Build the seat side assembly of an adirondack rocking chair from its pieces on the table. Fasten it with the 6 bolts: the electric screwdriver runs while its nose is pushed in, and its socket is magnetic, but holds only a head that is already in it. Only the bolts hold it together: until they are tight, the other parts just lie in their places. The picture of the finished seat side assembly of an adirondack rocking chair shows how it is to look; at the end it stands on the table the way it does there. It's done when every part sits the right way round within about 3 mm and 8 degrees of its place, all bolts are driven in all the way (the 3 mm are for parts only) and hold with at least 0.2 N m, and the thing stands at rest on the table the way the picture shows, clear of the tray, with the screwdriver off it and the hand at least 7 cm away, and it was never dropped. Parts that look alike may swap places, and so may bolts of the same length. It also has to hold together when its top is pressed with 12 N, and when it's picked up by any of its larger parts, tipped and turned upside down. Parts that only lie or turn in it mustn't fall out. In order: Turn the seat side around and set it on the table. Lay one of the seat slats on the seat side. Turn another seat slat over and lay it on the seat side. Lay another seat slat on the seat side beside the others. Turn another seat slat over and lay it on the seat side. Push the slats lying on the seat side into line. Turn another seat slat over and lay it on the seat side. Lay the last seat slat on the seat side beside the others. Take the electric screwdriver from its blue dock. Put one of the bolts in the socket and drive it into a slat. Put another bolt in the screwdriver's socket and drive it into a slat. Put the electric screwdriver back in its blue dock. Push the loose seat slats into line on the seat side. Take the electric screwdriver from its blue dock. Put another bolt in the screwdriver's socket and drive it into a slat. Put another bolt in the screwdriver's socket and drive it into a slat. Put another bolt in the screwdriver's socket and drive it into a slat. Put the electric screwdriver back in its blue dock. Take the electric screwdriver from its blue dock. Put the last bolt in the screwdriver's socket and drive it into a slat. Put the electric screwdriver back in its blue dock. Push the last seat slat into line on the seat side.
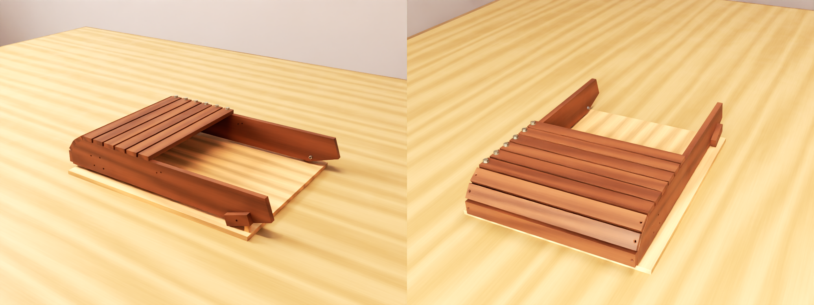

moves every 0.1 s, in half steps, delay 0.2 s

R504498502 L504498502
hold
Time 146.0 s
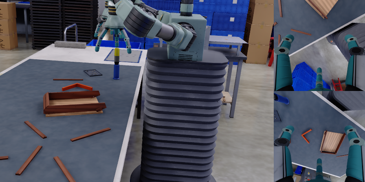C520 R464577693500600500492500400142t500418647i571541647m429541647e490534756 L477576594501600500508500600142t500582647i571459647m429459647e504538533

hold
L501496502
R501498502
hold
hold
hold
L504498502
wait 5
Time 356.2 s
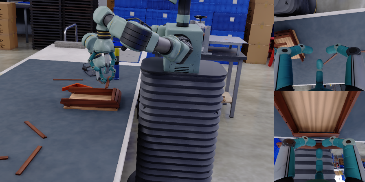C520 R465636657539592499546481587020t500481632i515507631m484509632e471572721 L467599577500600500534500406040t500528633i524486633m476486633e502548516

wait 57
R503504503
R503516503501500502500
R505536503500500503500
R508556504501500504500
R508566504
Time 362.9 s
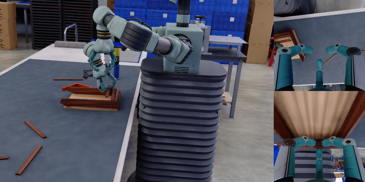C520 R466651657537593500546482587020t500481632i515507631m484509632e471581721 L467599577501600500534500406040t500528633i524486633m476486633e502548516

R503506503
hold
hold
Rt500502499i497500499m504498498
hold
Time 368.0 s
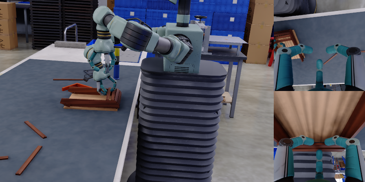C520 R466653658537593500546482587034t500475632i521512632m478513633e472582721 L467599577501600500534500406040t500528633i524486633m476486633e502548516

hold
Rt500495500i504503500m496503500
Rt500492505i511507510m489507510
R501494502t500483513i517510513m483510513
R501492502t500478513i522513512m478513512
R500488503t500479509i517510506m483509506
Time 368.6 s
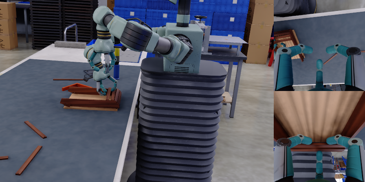C520 R466653658537593500546482587053t500467635i530518638m470518638e472582721 L467599577501600500534500406040t500528633i524486633m476486633e502548516

R501486502t500487503i510506502
R501482502m496502500
R503480500t500497499
R506482498
R510486490
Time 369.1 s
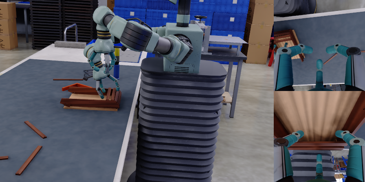C520 R465651658537593500546482587099t500443647i550529647m450529647e472581721 L467599577501600500534500406040t500528633i524486633m476486633e502548516

R512490483
R511494478
R511496481
hold
hold
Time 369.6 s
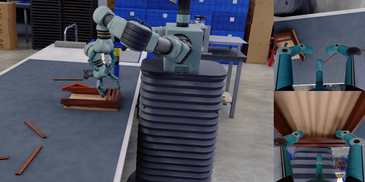C520 R467649655537593500546482587100t500442646i550529647m450529647e471580719 L467599577501600500534500406040t500528633i524486633m476486633e502548516

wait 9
R503496500
R504496499
R510496500
R513498500
R517498502
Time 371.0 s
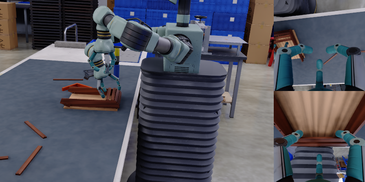C520 R467649654537593500546482587100t500442646i550529647m450529647e471580718 L467599577501600500534500406040t500528633i524486633m476486633e502548516

R517498502
R515496503
R513498503
R510498502
hold
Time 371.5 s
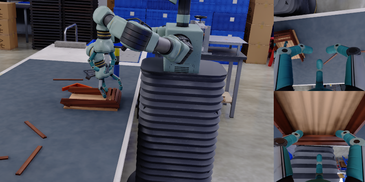C520 R470649654536593500546482587100t500442646i550529647m450529647e471581719 L467599577501600500534500406040t500528633i524486633m476486633e502548516

hold
hold
R500492500
R496484501
R493474501
R494466502
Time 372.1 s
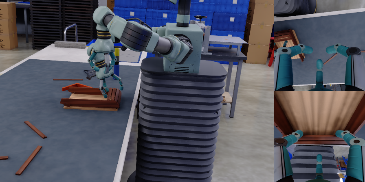C520 R471649654537593500546482587100t500442646i550529647m450529647e471580719 L467599577501600500534500406040t500528633i524486633m476486633e502548516

R498460504t500506500i496498500m505498500
R502456506500500503500
R505460506501500507500t500512500i490494500m511494500
R509468505500502516500t500502500i496497500m504497500
R514476504500502523500t500509499i486492498m514492498
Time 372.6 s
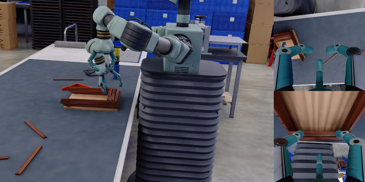C520 R469642654536593500546482587091t500447646i547527647m454527646e471575720 L467599577501600500534500406040t500528633i524486633m476486633e502548516

R518482503500502526500t500523496i471483492m529483492
R521484504500500528500t500525495i470483491m530483491
R521486501500500528500t500531489i467481483m532481482
R520486502501500530500t500514493i486492491m513492490
R520488502501500530500t500490499i511506494m488507495
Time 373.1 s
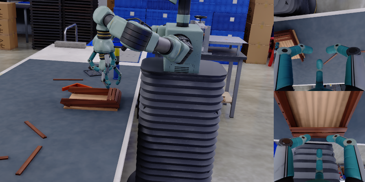C520 R472638654521598500549490586028t500473643i517510640m484510640e472571723 L467599577501600500534500406040t500528633i524486633m476486633e502548516

R518488503500502528500t500488496i518510500
R517490502499500524500t500491495
R513492503498500517500t500499495
hold
hold
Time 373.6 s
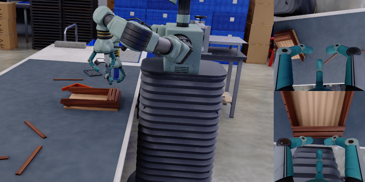C520 R474636654502600500551499586037t500473634i523513633m477513632e472568724 L467599577501600500534500406040t500528633i524486633m476486633e502548516

Rt500500499
hold
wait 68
R501498502500500497500t500496501i504503500m496502501
R494506499501500489500t500493506i511507510m489506511
R485514497500500477500t500481514i518511513m482510514
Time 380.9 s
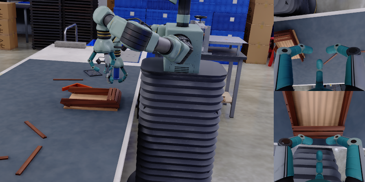C520 R475636655500600499550501586041t500472632i525514633m475514633e473568725 L467599577501600500534500406040t500528633i524486633m476486633e502548516

R475528495500500462500t500474512i518511510m482511510
R469536494499500454500t500478508i516509505m484509505
R474540493500500459500
R483540495500500472500
R493538498
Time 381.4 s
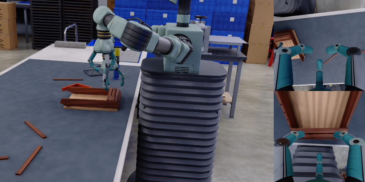C520 R471641653523597500549488586096t500443647i548528646m452528646e471574722 L467599577501600500534500406040t500528633i524486633m476486633e502548516

R501536502
R505530503
R508522501
R511512501
R510506500
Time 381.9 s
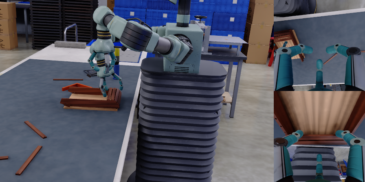C520 R470648653529596500548485586099t500442647i550529646m450529647e471579720 L467599577500600500534500406040t500528633i524486633m476486633e502548516

R511500501
R508500501
hold
hold
hold
